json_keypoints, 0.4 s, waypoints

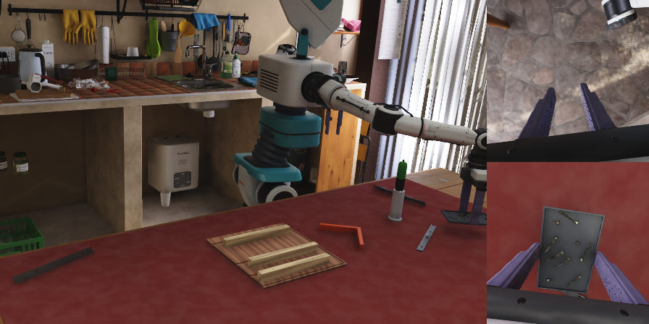R 367 -695 70, 0 0 -100, -44 -90 0, 96. L 421 262 111, 0 1 -100, -97 26 0, 43. Base. Camera -948 -1890 702, 37 88 -29, 93 -37 5
{"right": {"points": [367.1, -694.4, 189.7, 392.0, -642.7, 69.4, 341.4, -746.8, 69.9]}, "left": {"points": [421.3, 261.3, 231.5, 390.5, 270.4, 111.6, 451.8, 254.1, 111.4]}, "base": [0.0, 0.0, 0.000]}

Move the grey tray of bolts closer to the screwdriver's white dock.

{"right": {"points": [331.9, -712.0, 195.0, 356.5, -665.5, 74.9, 306.3, -758.6, 75.2]}, "left": {"points": [431.8, 241.0, 232.0, 401.6, 251.5, 112.1, 462.1, 232.6, 111.9]}, "base": [-107.2, 7.8, -0.161]}
